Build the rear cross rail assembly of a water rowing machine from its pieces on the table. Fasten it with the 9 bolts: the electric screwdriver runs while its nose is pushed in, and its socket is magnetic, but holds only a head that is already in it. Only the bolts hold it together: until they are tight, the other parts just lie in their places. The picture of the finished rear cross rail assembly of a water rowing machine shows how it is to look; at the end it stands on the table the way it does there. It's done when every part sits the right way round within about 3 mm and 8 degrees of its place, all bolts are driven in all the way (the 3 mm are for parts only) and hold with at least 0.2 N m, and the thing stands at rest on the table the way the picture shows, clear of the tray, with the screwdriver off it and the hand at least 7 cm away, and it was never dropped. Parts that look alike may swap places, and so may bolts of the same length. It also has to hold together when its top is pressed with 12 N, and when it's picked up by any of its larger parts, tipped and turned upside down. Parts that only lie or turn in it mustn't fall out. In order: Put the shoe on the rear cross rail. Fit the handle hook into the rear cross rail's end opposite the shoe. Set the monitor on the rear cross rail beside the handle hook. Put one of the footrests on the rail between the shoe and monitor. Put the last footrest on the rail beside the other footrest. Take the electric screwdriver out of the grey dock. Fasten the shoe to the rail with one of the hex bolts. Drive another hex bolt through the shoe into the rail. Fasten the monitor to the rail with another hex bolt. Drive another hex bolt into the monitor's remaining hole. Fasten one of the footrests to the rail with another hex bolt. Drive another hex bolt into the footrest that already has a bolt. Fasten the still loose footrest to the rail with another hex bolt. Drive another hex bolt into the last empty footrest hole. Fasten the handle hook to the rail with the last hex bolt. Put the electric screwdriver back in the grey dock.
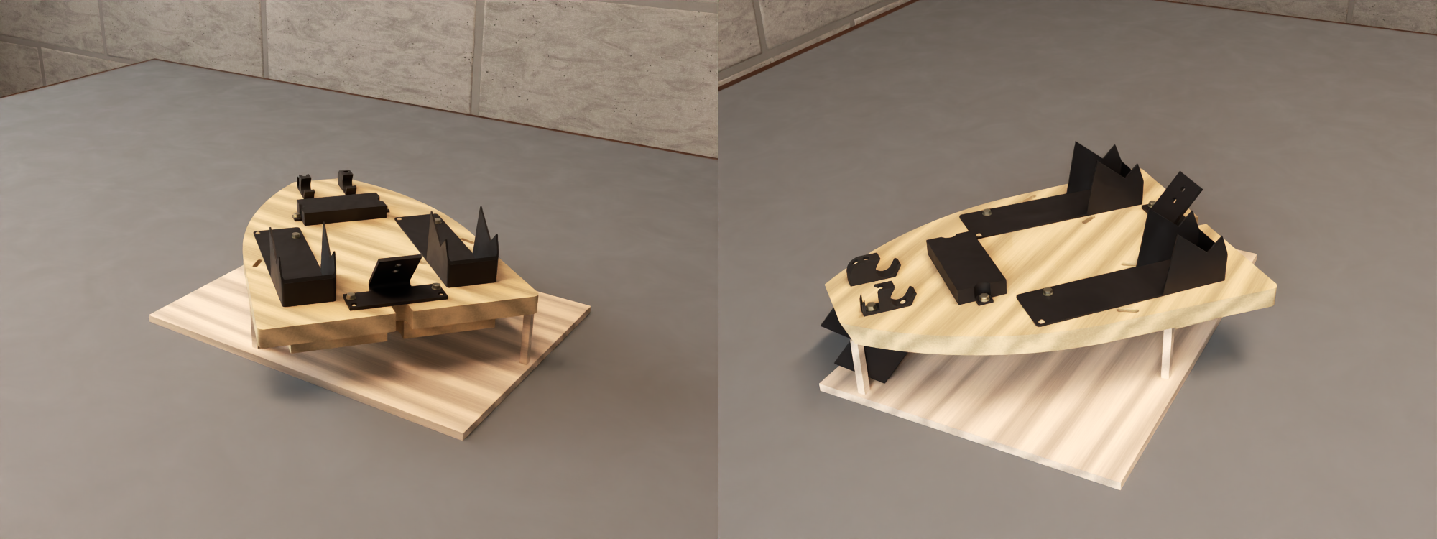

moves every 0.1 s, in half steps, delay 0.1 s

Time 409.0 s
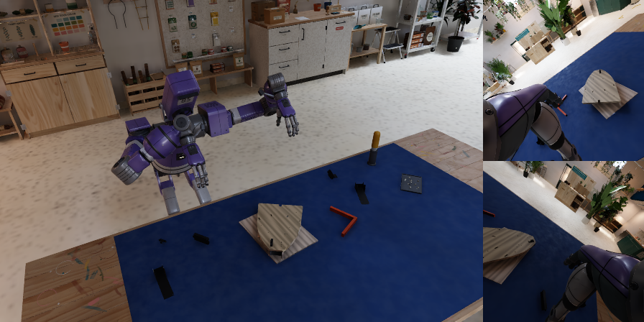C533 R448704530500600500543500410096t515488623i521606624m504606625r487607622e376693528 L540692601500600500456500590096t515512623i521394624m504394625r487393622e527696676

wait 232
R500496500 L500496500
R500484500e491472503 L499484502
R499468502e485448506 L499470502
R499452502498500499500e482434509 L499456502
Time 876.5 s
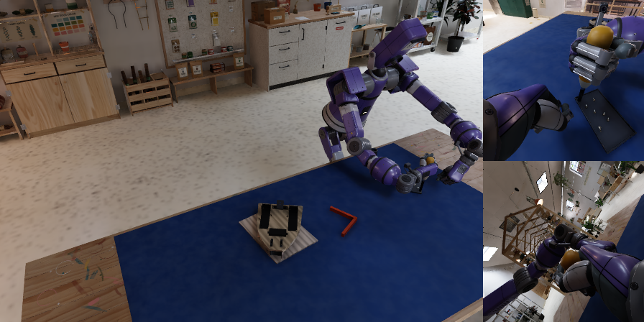C533 R713736598530487595595492469000t536563603i520535571m506534570r491531566e637732621 L731765588470583547549471582000t535435602i521458564m505460564r490462558e753707656

R497490501498498499500
R500492513491492503500
R505500531480484508500i501509486
R508510547470478513500
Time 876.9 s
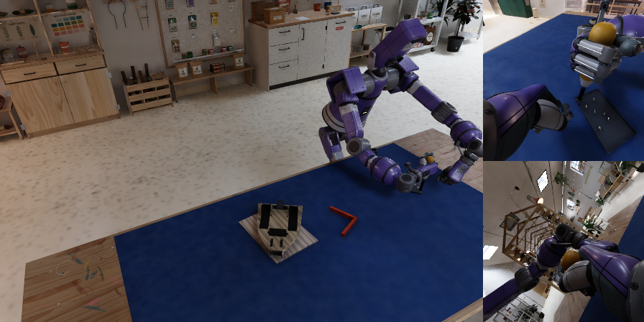C533 R712735599528489596596493472000t536563603i520535571m506534570r491531566e637732620 L731765588470583547549471582000t535435602i521458564m505460564r490462558e753707656

R509518558464472520500
R506524559461470523500
R504528558461470523500m500509488
R500530557462468521500
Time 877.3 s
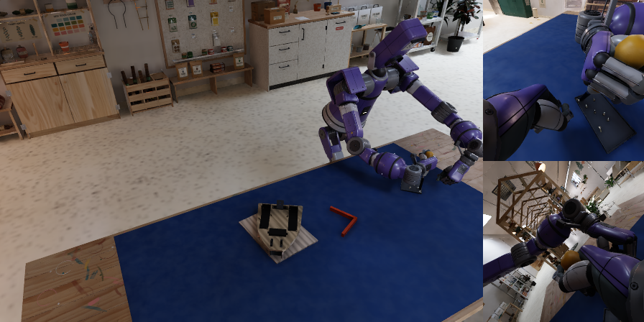C533 R713739610509513599600500490000t536563603i519535571m506534570r491531566e636731619 L731765588470583547549471582000t535435602i521458564m505460564r490462558e753707656

R497534554462468521500
R493536548463470522500i502509486
R488538542462470521500
R483542539462470521500
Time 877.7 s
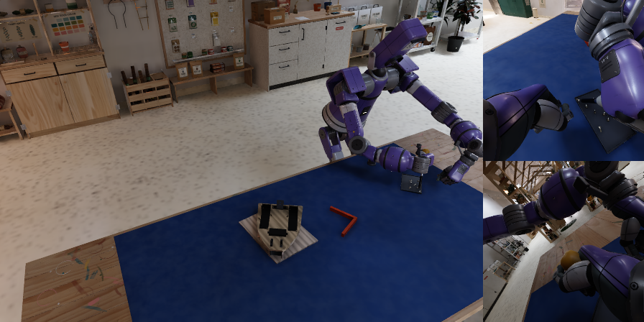C533 R712747621484538591598516511000t536563603i519535571m505534570r491531566e637730618 L731765588470583547549471582000t535435602i521458564m505460564r490462558e753707656

R479546537461470523500
R478544535461470523500
R477542530462470521500
R476542522467474517500
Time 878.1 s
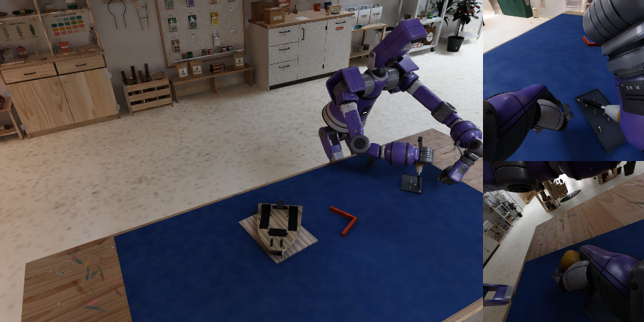C533 R706758628458555572590536525000t536563603i520535571m505534570r491531566e638728617 L731765588470583547549471582000t535435602i521458564m505460564r490462558e753707656

R479540512472478514500
R485532501482486509500
R495524496
R499518496
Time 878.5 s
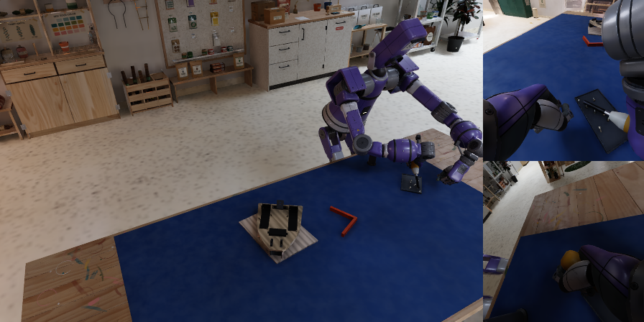C533 R701766631442561553581551530000t536563603i520535571m505534570r491531566e640728617 L731765588470583547549471582000t535435602i521458564m505460564r490462558e753707656

R501510498
R500506500
hold
hold
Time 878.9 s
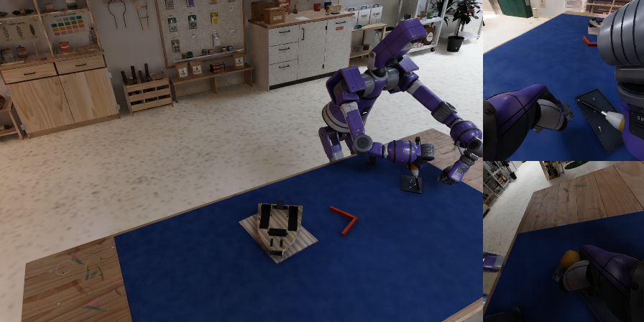C533 R701769630442562552581551530000t536563603i520535571m505534570r491531566e640728617 L731765588470583547549471582000t535435602i521458564m505460564r490462558e753707656

hold
hold
Rr498510487
hold
hold
Rr499510487
hold
hold
hold
hold
Rm500510489
hold
hold
hold
hold
hold
Rr500510487
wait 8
Rr499510488
hold
hold
R501500498
R500500494503500499500m500509488
R501500490
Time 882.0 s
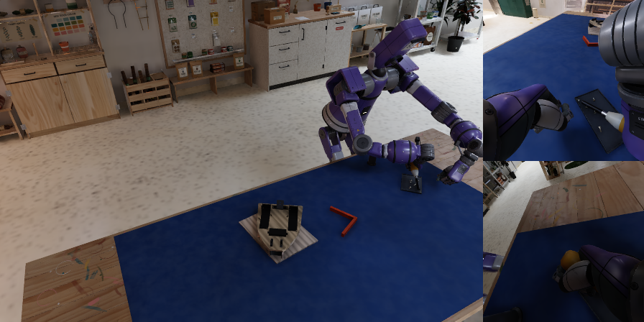C533 R701769630442563552581551529000t536563603i520535571m505534570r491531566e640728617 L731765588470583547549471582000t535435602i521458564m505460564r490462558e753707656

R501500490
R500500494
R499500496
R500500494
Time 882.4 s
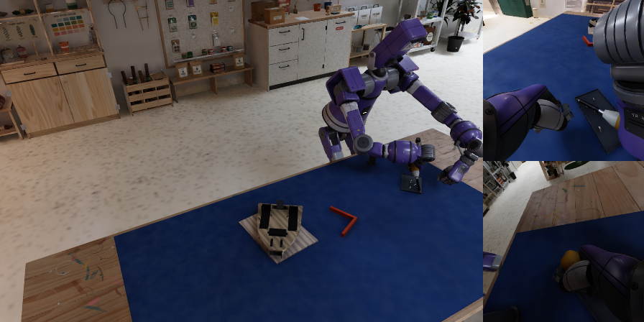C533 R702769628442563552581551529000t536563603i520535571m505534570r491531566e640728617 L731765588470583547549471582000t535435602i521458564m505460564r490462558e753707656

R500500494
R502500494r498510488
R502502494
R503502497501502496500
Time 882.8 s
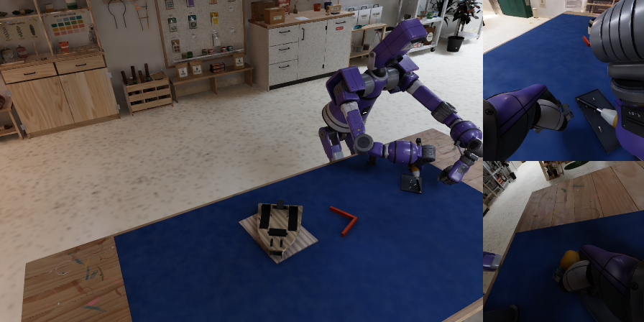C533 R702769627442563552581551529000t536563603i520535571m505534570r491531566e641727616 L731765588470583547549471582000t535435602i521458564m505460564r490462558e753707656

R505504497500506487500
R509508499501510477500
R511508499502514469500e455518508
R513506500500518466500r499510488
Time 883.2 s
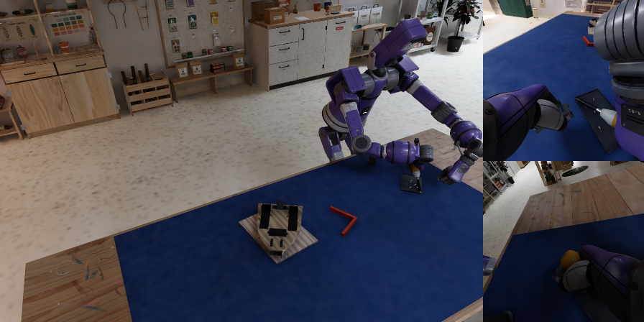C533 R703770627450568553586544525000t536563603i520535571m505534570r491530566e637729617 L731765588470583547549471582000t535435602i521458564m505460564r490462558e753707656

R515506499499520464500
R515506499499518464500
R515504499500518462500
R516502497500518462500
